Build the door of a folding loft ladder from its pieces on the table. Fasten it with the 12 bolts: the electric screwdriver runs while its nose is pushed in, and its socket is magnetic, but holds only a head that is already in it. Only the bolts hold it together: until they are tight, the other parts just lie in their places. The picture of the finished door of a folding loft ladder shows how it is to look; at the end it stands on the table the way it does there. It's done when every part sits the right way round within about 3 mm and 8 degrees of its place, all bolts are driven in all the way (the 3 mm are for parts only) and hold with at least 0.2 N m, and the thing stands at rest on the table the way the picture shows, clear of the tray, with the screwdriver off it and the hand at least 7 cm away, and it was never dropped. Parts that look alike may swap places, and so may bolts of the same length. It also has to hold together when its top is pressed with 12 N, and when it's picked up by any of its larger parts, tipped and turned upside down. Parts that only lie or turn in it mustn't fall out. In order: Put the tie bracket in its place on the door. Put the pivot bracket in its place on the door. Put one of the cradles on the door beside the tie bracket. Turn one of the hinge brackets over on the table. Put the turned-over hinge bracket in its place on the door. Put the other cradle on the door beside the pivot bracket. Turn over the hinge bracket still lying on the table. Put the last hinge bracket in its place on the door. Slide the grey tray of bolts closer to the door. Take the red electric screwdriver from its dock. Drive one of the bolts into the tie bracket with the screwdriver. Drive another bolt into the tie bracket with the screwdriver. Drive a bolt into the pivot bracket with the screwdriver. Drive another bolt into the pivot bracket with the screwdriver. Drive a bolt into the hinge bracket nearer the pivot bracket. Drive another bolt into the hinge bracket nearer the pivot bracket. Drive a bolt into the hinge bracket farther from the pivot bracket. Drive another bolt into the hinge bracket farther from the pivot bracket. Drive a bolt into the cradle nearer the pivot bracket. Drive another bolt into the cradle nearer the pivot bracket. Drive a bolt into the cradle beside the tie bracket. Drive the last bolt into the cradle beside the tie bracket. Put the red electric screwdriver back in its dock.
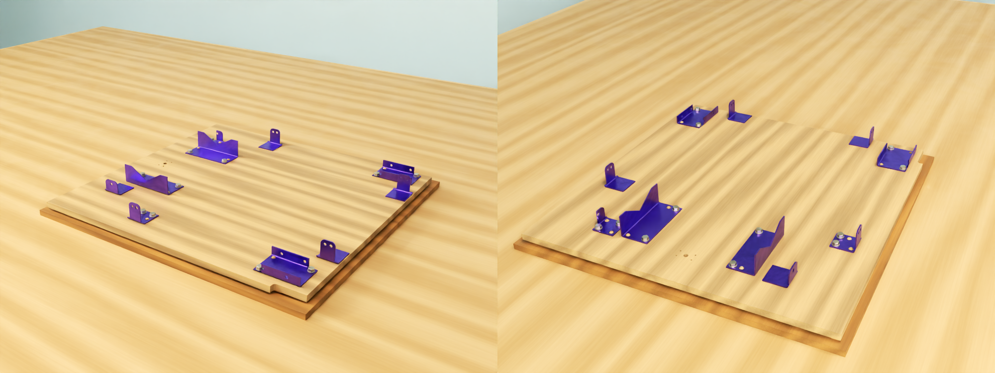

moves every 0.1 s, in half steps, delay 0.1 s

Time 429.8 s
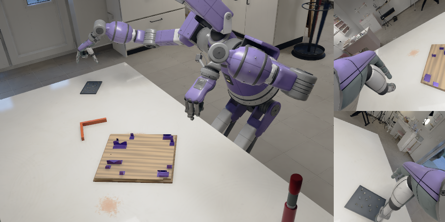C533 R372707699501600500401501513072t515488623i515606623m507544574r490540566e467679704 L513669496500600500569500573005t515468624i515438625m507456574r490459566e600648502

R500562500
R502578500
R502590500
R500580498
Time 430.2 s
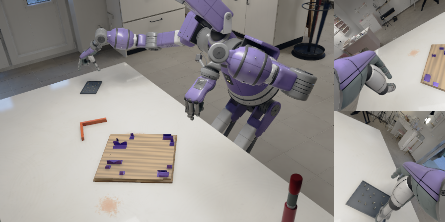C533 R372721699501600500401501513072t515488623i515606623m507544574r490540566e469683705 L513669496500600500569500573005t515468624i515438625m507456574r490459566e600648502

R500562498
R498536500
hold
R500504500
